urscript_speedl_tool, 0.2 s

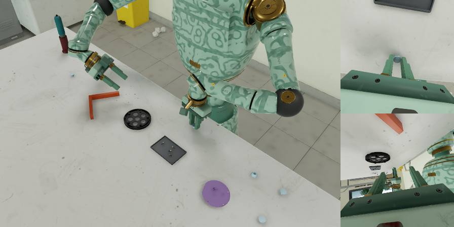R -203 766 951, 77 58 -27, 32 3 95, 64. L 99 841 785, 0 100 0, -64 -1 77, 21. Camera 1630, 0 71 71, 100 0 0

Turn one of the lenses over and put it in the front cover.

speedl(in_tool([-0.079, -0.058, 0.073, 0.64, -0.71, 0.21]), a=5) # right
rq_move(107) # right
speedl(in_tool([0.007, 0.008, -0.079, -0.07, -0.03, 0.00]), a=5) # left
rq_move(230) # left
